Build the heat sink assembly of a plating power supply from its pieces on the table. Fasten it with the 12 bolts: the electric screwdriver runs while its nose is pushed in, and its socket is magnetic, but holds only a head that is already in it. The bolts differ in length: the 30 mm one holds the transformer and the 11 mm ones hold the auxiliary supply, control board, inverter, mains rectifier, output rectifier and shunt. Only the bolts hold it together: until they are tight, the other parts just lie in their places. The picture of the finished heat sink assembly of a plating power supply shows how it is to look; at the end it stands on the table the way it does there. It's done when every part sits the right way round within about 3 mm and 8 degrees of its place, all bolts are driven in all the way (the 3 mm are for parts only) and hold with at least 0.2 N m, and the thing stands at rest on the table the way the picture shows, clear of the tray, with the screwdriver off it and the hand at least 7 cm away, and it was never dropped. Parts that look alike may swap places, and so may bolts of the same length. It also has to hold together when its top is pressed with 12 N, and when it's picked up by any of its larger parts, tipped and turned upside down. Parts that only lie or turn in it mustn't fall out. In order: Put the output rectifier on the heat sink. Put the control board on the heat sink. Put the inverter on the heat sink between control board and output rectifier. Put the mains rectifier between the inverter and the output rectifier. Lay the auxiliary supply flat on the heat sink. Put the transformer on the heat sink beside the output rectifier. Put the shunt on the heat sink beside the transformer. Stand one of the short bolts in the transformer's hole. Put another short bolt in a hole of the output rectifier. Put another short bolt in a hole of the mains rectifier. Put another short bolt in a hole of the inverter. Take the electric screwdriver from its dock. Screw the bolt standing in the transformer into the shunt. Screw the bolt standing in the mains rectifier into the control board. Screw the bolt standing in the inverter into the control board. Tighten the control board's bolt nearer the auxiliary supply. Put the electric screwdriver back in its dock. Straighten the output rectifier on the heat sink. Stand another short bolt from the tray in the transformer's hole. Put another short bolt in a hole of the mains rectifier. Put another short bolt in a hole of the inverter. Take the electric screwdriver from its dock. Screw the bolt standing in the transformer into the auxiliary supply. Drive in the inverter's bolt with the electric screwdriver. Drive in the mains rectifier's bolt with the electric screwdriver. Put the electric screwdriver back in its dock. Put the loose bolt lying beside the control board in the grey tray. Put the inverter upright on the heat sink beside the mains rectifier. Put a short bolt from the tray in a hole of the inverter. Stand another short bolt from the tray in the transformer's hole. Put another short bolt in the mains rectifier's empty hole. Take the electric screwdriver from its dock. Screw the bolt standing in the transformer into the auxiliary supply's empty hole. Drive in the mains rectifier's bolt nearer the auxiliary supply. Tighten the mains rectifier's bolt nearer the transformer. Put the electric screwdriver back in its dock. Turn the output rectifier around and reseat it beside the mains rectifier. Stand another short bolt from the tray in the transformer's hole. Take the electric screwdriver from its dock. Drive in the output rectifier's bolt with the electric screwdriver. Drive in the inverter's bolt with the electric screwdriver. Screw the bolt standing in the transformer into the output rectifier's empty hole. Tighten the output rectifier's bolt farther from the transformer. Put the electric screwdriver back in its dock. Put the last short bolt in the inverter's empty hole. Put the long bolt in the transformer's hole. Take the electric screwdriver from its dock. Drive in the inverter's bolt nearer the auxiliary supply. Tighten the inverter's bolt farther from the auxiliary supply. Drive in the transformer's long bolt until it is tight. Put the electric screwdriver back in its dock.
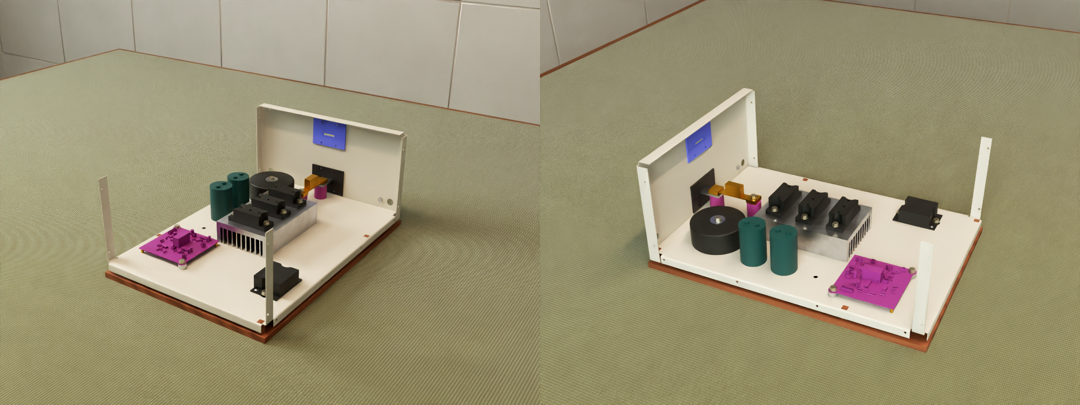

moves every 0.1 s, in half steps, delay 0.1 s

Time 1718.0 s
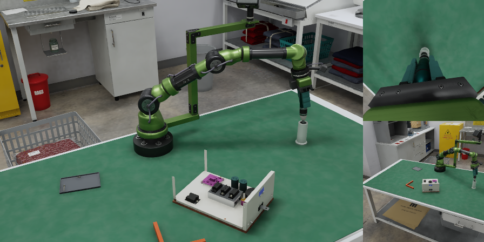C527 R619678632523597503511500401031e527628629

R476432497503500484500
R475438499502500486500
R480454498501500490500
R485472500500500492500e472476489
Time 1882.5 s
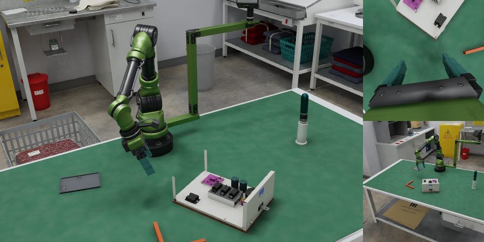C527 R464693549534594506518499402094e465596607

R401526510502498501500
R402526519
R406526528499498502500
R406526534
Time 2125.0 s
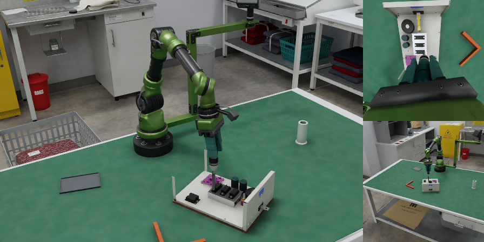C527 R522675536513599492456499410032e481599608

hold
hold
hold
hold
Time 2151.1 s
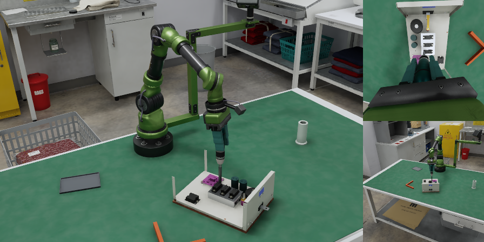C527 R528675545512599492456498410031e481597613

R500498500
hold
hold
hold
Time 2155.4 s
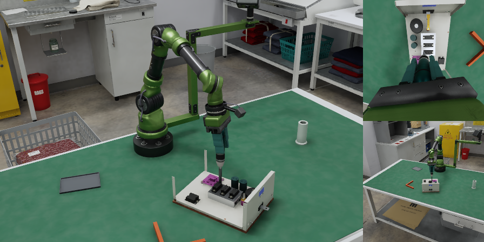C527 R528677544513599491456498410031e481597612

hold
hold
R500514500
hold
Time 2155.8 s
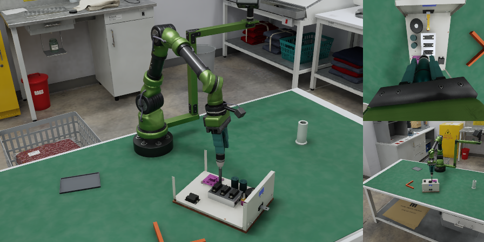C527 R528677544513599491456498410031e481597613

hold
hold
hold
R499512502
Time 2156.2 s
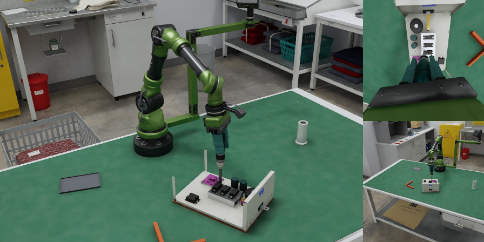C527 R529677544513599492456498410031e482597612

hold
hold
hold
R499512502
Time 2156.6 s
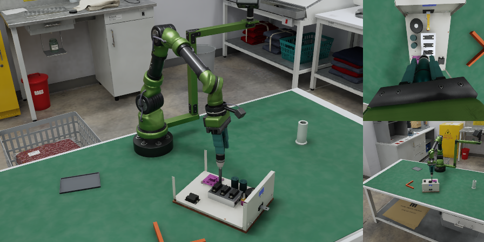C527 R528677544513599491456498410031e481597612

hold
R499512502500502500500
hold
hold
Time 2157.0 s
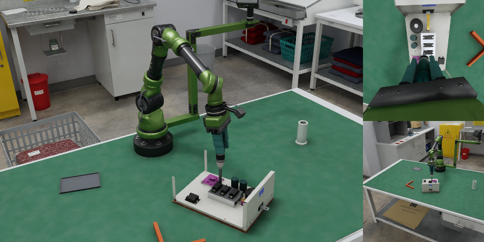C527 R528677544513599491456498410031e481597612

R499514502
hold
hold
hold
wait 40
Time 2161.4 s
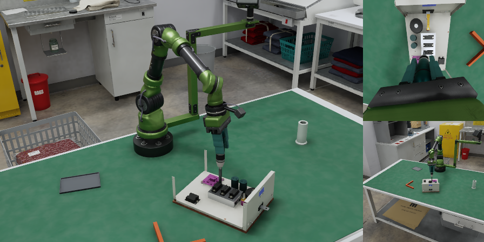C527 R528677544513599491456497410031e481597613

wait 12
R499510502
R499506502
R499500502
R499492502
R501486502
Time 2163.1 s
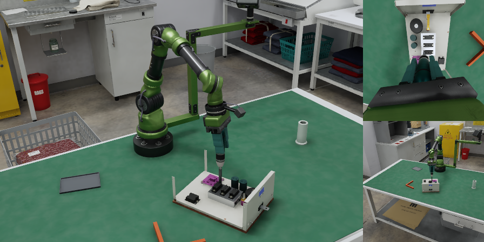C527 R528677545513599491456497410031e481597613

R502478501
R509472497
R519478491
R538486486e529512488
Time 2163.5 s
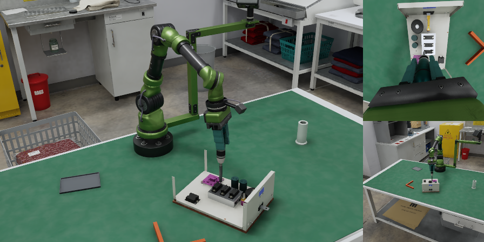C527 R529673544513599491456498410031e481597613

R554488481
R564490475501500498500
R569488473
R568488475
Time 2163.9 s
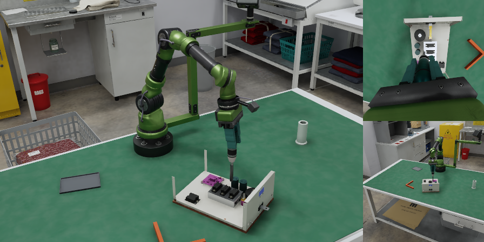C527 R540671541513599492456498410031e489601609

R563488479
R546492485
R528494490
R512496495
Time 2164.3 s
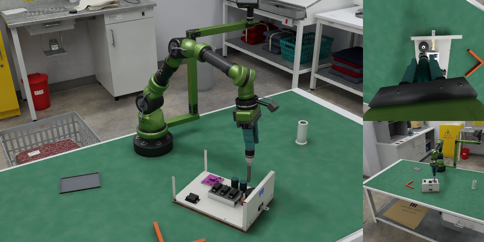C527 R552669536513599492456499410031e497608602

hold
hold
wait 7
R502500501
R502506499
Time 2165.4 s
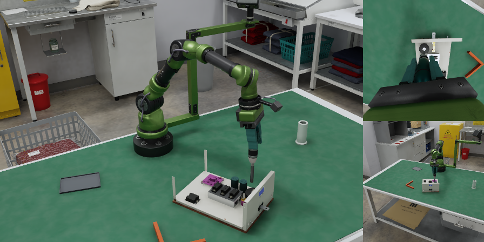C527 R554668535513599492456498410031e498608602

R503512497
R506520495
R508526494
R506524493
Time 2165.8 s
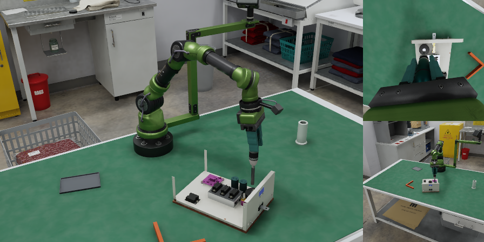C527 R555671535513599492456499410031e499609601

R504514495
hold
R500500500
hold
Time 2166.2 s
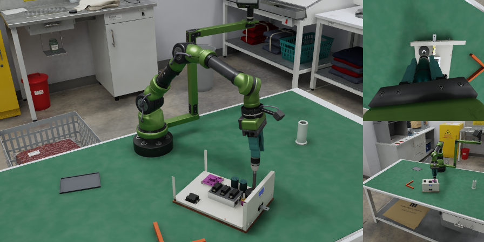C527 R556675534513599492456498410031e500611600

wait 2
R499498502
R499498504
hold
R499498502
hold
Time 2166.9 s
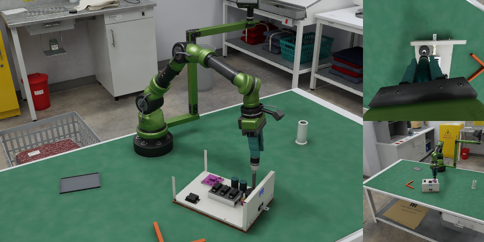C527 R556675534513599492456499410031e500610600

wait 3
R500502500
R501504498
R500504500
R500504500
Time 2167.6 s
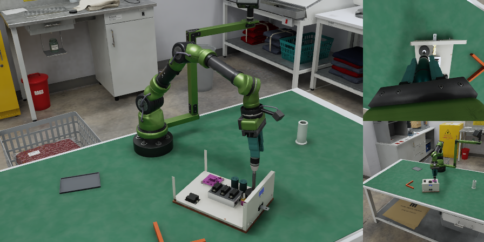C527 R556675534513599492456499410031e500610600

hold
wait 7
R500504500
R500506500
R500508500
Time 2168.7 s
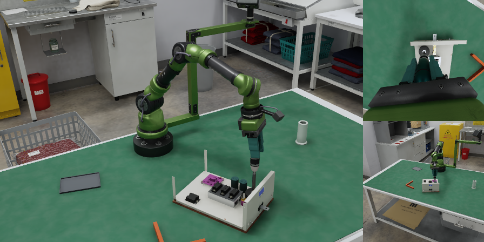C527 R556676534513599492456498410031e500610600

hold
hold
hold
hold
hold
R500504500
R500502500
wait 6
R501502498
hold
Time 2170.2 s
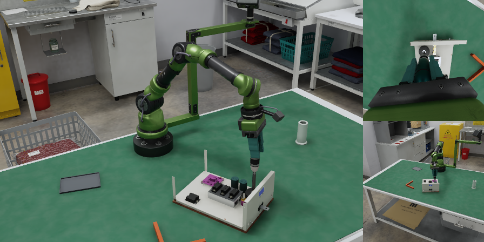C527 R556676534513599492456498410031e500610600

hold
R501502496
hold
hold
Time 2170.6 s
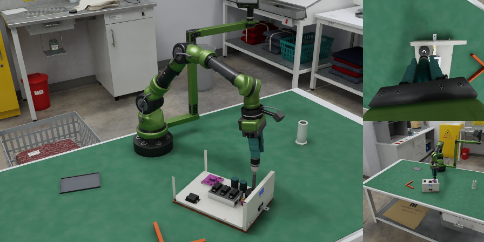C527 R556676534513599492456499410031e501611600

hold
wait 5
Re509504505
R500504500
R500506500
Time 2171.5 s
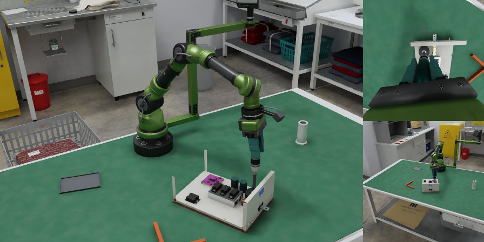C527 R556676534513599492456499410031e501611600

R501508498500500500500
R501508498
hold
hold
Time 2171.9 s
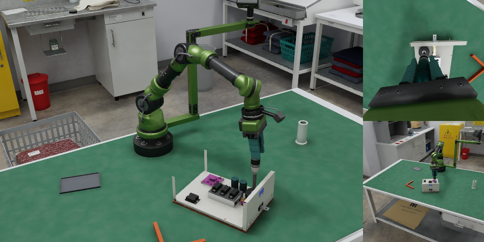C527 R556676534513599492456499410031e502611600

hold
hold
hold
R498504501
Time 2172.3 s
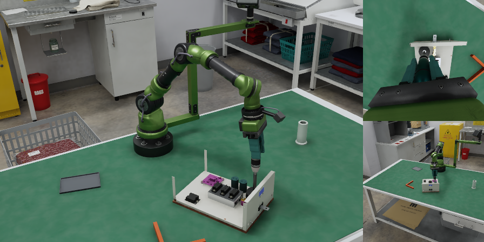C527 R556676533514599492456498410031e502611600

R499502502
hold
hold
hold
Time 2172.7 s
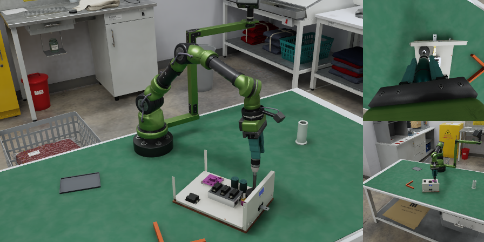C527 R556676534513599492456499410031e502611600

hold
hold
hold
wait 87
R500506500
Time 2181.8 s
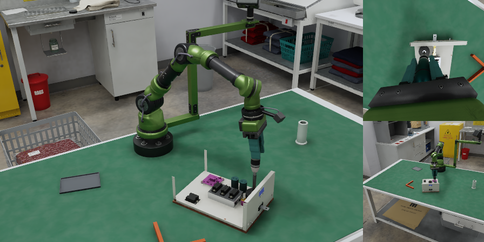C527 R556676534513599492456499410031e502611600

R500510500
R500512500
R501514498
hold
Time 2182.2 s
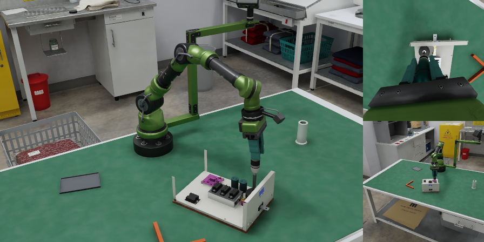C527 R556677534513599492456499410031e502611600

R498512499
hold
R501514498
R501514498
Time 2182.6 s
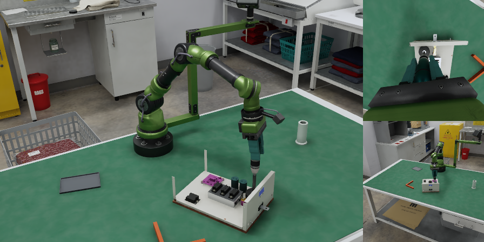C527 R556677534513599492456499410031e502611600

hold
hold
hold
hold
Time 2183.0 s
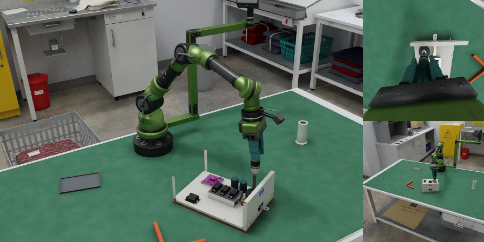C527 R556677534513599492456499410031e502612600

hold
hold
hold
R500514500
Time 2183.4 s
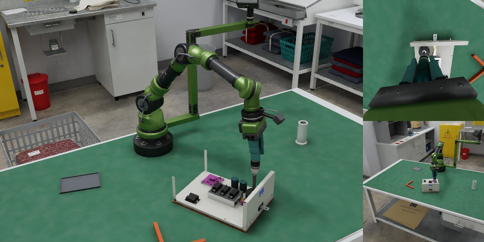C527 R556678534513599492456499410031e502612600

hold
hold
R501512498
hold
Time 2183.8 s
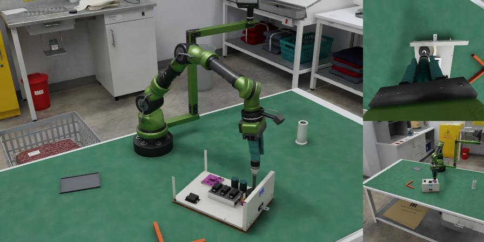C527 R556678534513599492456499410031e502611600

hold
hold
R500512500
hold
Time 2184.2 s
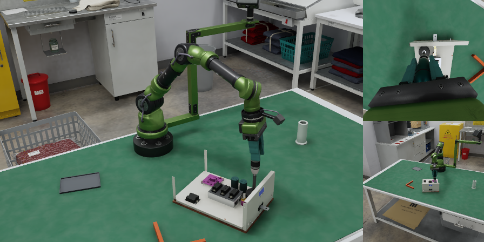C527 R556678534513599492456499410031e502612600

R501512498
hold
hold
hold
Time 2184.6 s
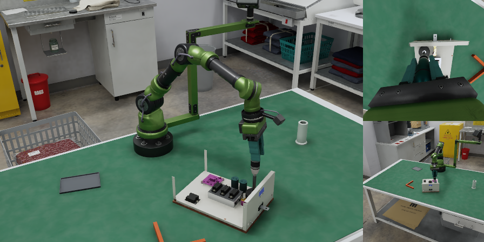C527 R556678534513599493456499410031e502612600

R500512500
hold
hold
hold
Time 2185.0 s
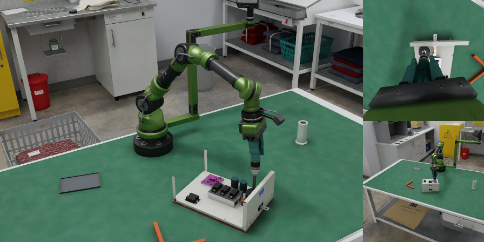C527 R556678534513599492456499410031e502612600

R501512498
hold
hold
R498512499
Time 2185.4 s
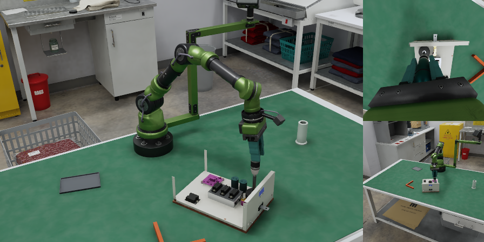C527 R556678534513599492456499410031e502612600

hold
R501512498
R501512498
hold
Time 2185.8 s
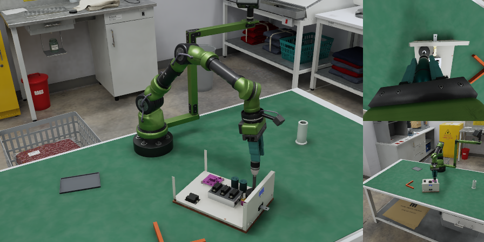C527 R556679534513599492456499410031e502612600

hold
hold
hold
hold
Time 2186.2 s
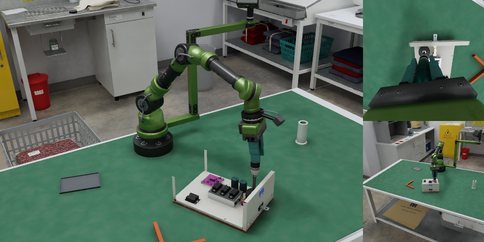C527 R556679534513599493456499410031e502612600

hold
R501512498
R501514498
hold
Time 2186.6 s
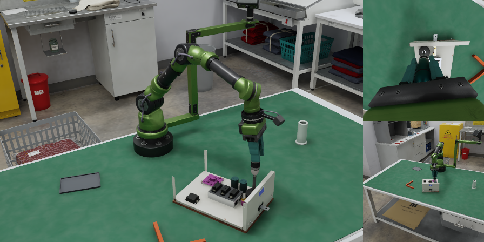C527 R556679534513599493456499410031e502612600

hold
R500512500
hold
hold
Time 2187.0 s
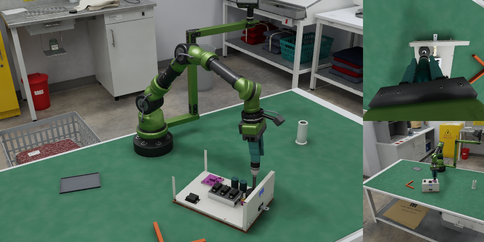C527 R556679534513599492456499410031e502612600

R501512498
hold
hold
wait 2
Re519506514
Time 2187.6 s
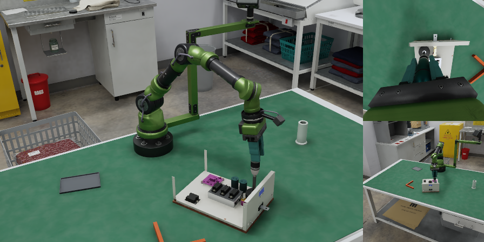C527 R556679534513599492456499410031e502612600

hold
hold
hold
hold
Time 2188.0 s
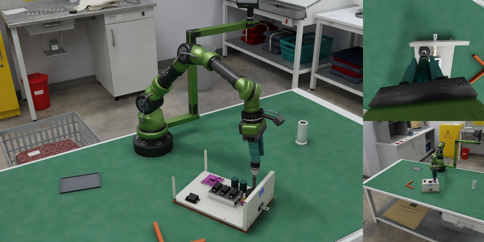C527 R556679534513599493456499410031e504612602

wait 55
R500510500
R500506500
R500500500
R501492498
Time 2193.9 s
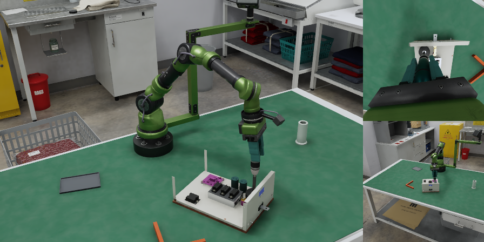C527 R556678534513599492456499410031e504612602

R501486498
R504480501
R509472513499498498500
R518478530499494498500
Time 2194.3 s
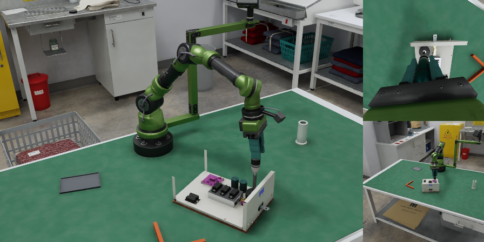C527 R557675534513599492456499410031e504612602

R530486553499490498500
R537488570499488496500
R544488582500486494500
R553486589499486496500
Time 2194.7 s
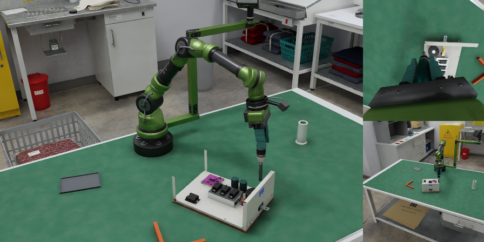C527 R563673546517598492463499407031e503608608

R555486589499486496500
R551486586500486494500
R552486585500486494500
R553486587499486496500
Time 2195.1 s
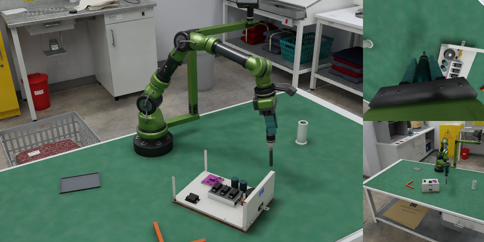C527 R574670565522597494473500404031e502605617

R552488585499484496500
R548488583500484494500
R549488586500486494500
R549486588500486494500e500500513
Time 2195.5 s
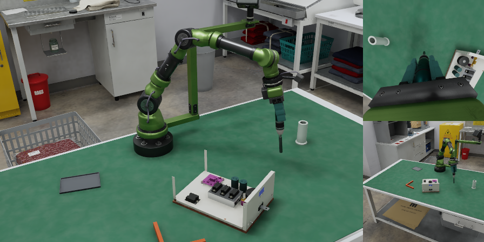C527 R585668583526596496484500401031e502604622

R549488588500484494500e501500502
R549486586500486494500
R551488588500486494500e517510507
R553486589498484493500e520514502
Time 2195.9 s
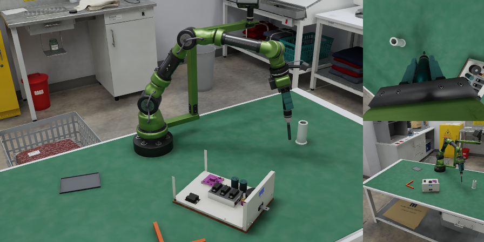C527 R596665602530595498494500400031e503605625

R552486585498486493500
R549488586500486494500e529520509
R547490581499486496500
R540488568499488496500e528522504
